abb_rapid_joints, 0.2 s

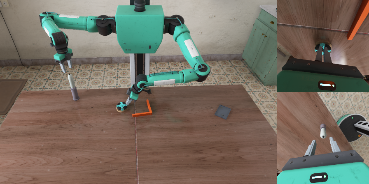R joints 60 98 -54 129 -83 93 -32, 370 -471 266, -1 0 -100, -90 43 0, 48. L joints 65 22 -91 105 69 -59 -9, 466 -84 52, -2 -46 -89, 100 -4 0, 6. Torso joints 629. Base. Camera 1443 -4 989, -76 -1 -65, 0 100 0
T_ROB_R: MoveAbsJ [60.1,97.6,-54.0,128.5,-83.1,92.8,-32.4], vmax, fine, tool0;
T_ROB_R: g_MoveTo 48.3;
T_ROB_L: MoveAbsJ [65.3,21.5,-91.3,105.2,68.6,-58.9,-8.6], vmax, fine, tool0;
T_ROB_L: g_MoveTo 6.0;
Set_torso [629.0];
Set_base [0.0,0.0,0.0];

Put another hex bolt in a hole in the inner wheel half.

T_ROB_L: MoveAbsJ [65.3,21.6,-91.4,105.4,68.2,-58.9,-8.4], vmax, fine, tool0;
T_ROB_L: g_MoveTo 0.0;
